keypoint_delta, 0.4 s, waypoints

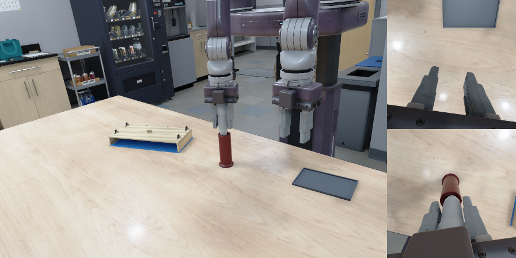R 56 342 834, -1 100 -2, -96 -1 29, 35. L 209 300 627, 0 100 1, 67 0 -74, 40. Base. Camera 487, -4 39 92, 99 10 0

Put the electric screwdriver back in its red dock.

R501504500465500511533501490 L500500500500500500500500500 B500500500
